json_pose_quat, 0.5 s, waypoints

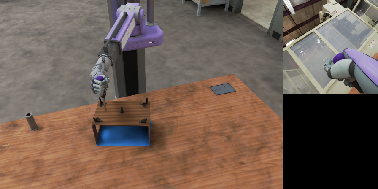R 741 -281 402, 82 56 11, 52 -80 29, 0, tips 36 65 102, 19 32 73, 6 29 74, -8 26 69, -20 27 68. Base. Camera 1567 -364 1031, -74 20 -64, 29 96 -3
{"arm": {"position": [0.741, -0.281, 0.402], "rotation": [0.112, -0.601, -0.292, -0.736], "gripper": 0.000, "thumb": [0.036, 0.065, 0.102], "index": [0.019, 0.032, 0.073], "middle": [0.006, 0.029, 0.074], "ring": [-0.008, 0.026, 0.069], "little": [-0.020, 0.027, 0.068]}, "base": [0.000, 0.000, 0.000]}

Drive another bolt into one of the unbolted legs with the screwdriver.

{"arm": {"position": [0.726, -0.334, 0.386], "rotation": [0.071, -0.599, -0.272, -0.750], "thumb": [0.034, 0.069, 0.100], "index": [0.020, 0.031, 0.067], "middle": [0.005, 0.029, 0.072], "ring": [-0.009, 0.029, 0.053], "little": [-0.017, 0.027, 0.053]}}
